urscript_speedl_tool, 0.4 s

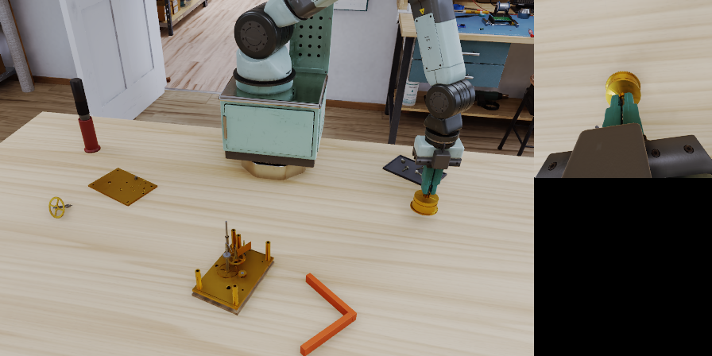R 376 619 874, 0 100 0, -100 0 9, 7. Camera 719, 0 56 83, 100 0 0

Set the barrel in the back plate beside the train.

speedl(in_tool([0.000, 0.000, -0.013, 0.00, 0.00, 0.00]), a=5)
rq_move(255)
